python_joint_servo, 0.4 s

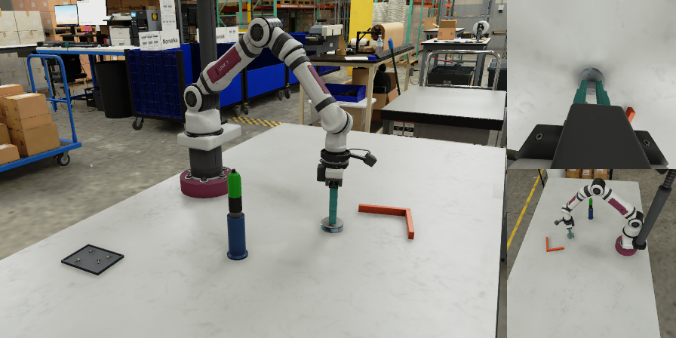R joints 8 47 93 -12 46 142, 440 -63 31, 1 0 -100, -31 95 0, 17. Camera 748 -943 504, -49 80 -35, 86 51 -3
arm.servo_j([0.144, 0.828, 1.620, -0.205, 0.803, 2.474])
arm.gripper.move(0.017)

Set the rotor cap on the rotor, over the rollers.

arm.servo_j([0.145, 0.836, 1.614, -0.208, 0.805, 2.473])
arm.gripper.move(0.000)
